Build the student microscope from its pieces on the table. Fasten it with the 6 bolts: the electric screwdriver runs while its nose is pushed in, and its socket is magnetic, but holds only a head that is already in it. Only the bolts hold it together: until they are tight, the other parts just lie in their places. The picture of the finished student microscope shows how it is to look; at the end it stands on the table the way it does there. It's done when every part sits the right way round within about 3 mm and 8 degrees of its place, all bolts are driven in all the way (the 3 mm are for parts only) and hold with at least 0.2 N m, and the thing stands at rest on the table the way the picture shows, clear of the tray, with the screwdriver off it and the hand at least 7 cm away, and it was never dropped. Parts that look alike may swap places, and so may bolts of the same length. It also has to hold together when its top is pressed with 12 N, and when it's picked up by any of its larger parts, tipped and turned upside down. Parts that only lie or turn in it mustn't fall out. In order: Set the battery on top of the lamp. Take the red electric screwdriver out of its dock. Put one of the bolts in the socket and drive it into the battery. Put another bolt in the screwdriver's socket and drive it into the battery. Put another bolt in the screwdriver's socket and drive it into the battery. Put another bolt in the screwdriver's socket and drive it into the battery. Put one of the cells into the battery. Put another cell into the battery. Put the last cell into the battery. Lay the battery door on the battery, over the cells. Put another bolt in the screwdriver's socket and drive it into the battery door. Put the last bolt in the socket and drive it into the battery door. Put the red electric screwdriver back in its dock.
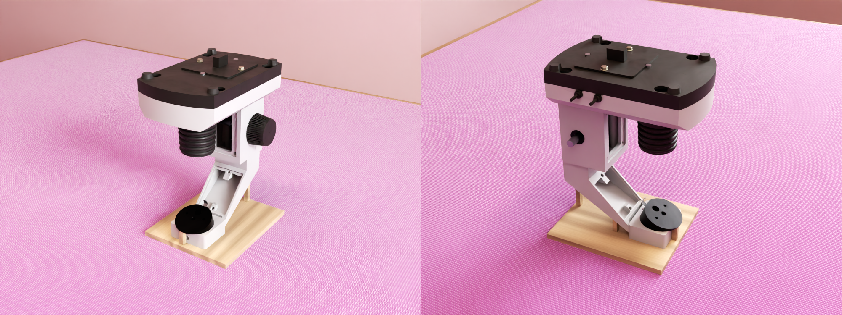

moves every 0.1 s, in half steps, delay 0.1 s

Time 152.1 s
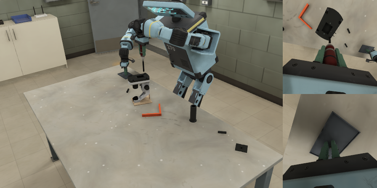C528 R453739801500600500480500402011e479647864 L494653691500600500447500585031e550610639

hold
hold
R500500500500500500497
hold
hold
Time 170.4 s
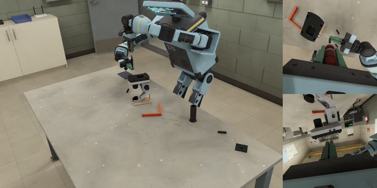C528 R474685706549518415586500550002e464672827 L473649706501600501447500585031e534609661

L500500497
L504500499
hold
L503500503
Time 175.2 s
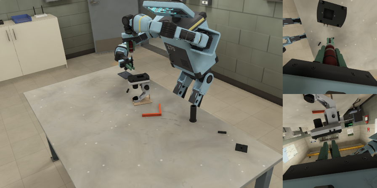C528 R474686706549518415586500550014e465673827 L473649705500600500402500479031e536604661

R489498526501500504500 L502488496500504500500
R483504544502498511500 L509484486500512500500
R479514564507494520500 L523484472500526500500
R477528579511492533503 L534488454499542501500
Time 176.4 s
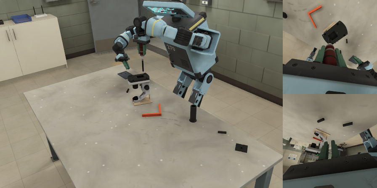C528 R462704751536570438554538575011e473654855 L494647676499600501424499565031e557609634

R476548602526468541500 L512526481500536500500
R477546604526466538500 L505518493500522500500
R477544604528464537500
R477544604531462534500
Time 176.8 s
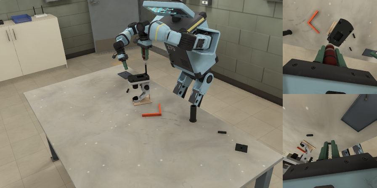C528 R457714773523589460523535591011e478648862 L498653671500600501446499584031e561615629

R477542604531462531500 L500498500500500500500
R478544598531462529500
R479544591530466524500
R485546573524474518500
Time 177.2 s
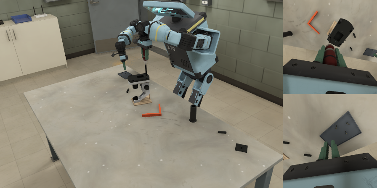C528 R452724795508599485489516598011e483644867 L498653671500600501447499585031e561615629

R489546548516482512500
R494540524510490505500
R498530507504496502500
R500518500
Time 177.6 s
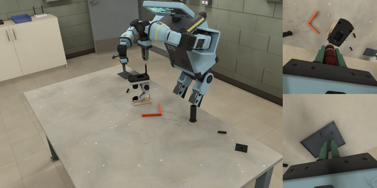C528 R449733807500600499474501596011e484645868 L498653671500600501447499585031e561615629

hold
hold
hold
hold
hold
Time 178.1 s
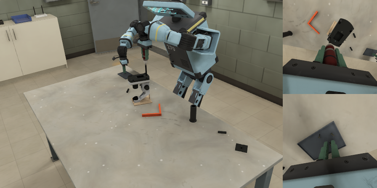C528 R449736807500600500473500596011e483646867 L498653671500600501447499585031e561615629

hold
hold
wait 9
R497504500
R496510498
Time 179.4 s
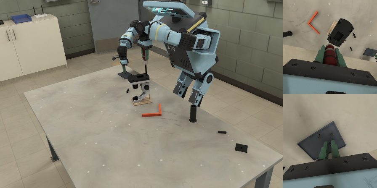C528 R449736807500600500473500596011e483646867 L498653671500600501447499585031e561615629

R496512498
R497512500
R500510500
R500510500
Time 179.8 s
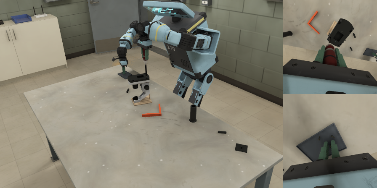C528 R448738806500600499473500596011e482648866 L498653671500600501447499585031e561615629

R500512500
R500512500
R500500500
hold
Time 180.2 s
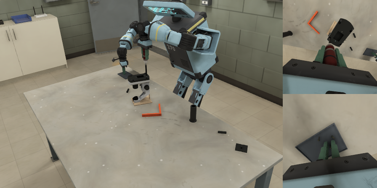C528 R448739806500600500473500596011e482648866 L498653671500600501447499585031e561615629

hold
hold
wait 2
R500500500500500500497
hold
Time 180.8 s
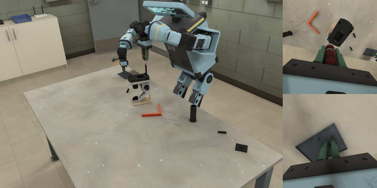C528 R448739806500600500473500596011e482648866 L498653671500600501447499585031e561615629

R500500500500500500497
hold
hold
hold
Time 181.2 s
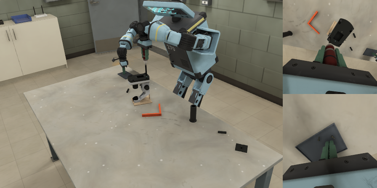C528 R448739806500600500473500596002e482648866 L498653671500600501447499585031e561615629

hold
R500500500500500500505
hold
hold
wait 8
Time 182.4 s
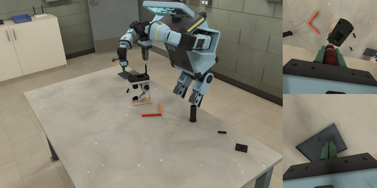C528 R448739806500600500473500596002e482648866 L498653671500600501447499585031e561615629

hold
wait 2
L500500500
L500504500
L500508500
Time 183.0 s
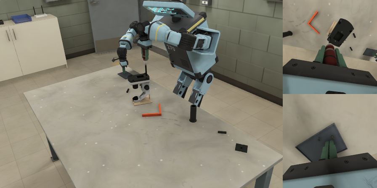C528 R448739806500600500473500596002e482648866 L498653671500600500447499585031e561615629

L501510501
L501510501
L503510500
L501508499
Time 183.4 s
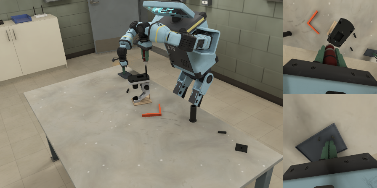C528 R448739806500600500473500596002e482648866 L498656671500600500447499585031e561616629

L500508500
L499510501
L500510500
L500508500
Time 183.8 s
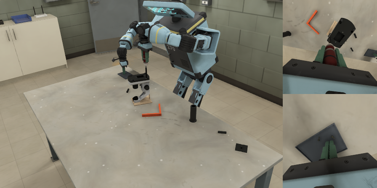C528 R448739806500600500473500596002e482648866 L498658671500600500447499585031e561617628

L500508500
L500508500
L500498500
hold
hold
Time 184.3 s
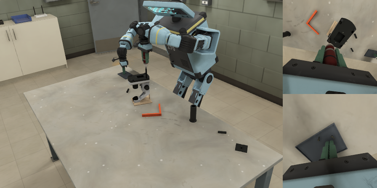C528 R448739806500600500473500596002e482648866 L498659671500600501447499585031e561618628

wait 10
L500502500
L500506500
L500510500
L500514500
L500512500
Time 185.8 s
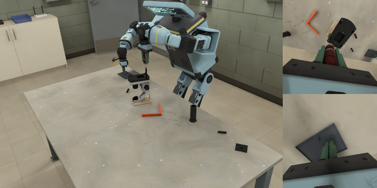C528 R448739806500600500473500596002e482648866 L498659671500600500447499585031e561618628

L500510500
L500510500
hold
L500510500
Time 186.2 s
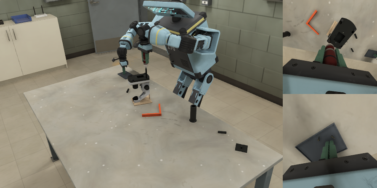C528 R448739806500600500473500596002e482648866 L498660671499600500447500585031e561618628

L500512500
hold
hold
hold
